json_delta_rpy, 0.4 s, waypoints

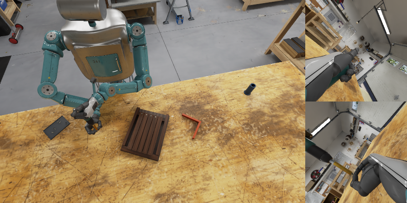R 585 -52 141, 73 64 23, 66 -75 -2, 0, tips 18 39 106, 19 51 108, 7 45 62. L 589 -118 363, 21 -97 8, -97 -22 -6, 0, tips 65 -95 80, 22 -32 68, 5 -28 64. Base. Camera 965 223 961, -54 6 -84, 14 99 -3

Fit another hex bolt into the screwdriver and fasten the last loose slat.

{"right": {"position": {"x": -0.6, "y": 0.1, "z": 2.7}, "thumb": {"thumb_x": 0.6, "thumb_y": 5.3, "thumb_z": -3.1}, "index": {"index_x": 0.6, "index_y": -4.5, "index_z": -2.6}, "middle": {"middle_x": 0.0, "middle_y": 0.0, "middle_z": -0.1}}, "left": {"position": {"x": -0.5, "y": 0.1, "z": 0.3}, "rotation": {"roll": 0.4, "pitch": 0.0, "yaw": 0.0}, "thumb": {"thumb_x": 0.0, "thumb_y": -0.6, "thumb_z": 0.2}, "index": {"index_x": 0.6, "index_y": -3.3, "index_z": -5.3}, "middle": {"middle_x": 0.3, "middle_y": -5.8, "middle_z": -6.5}}}
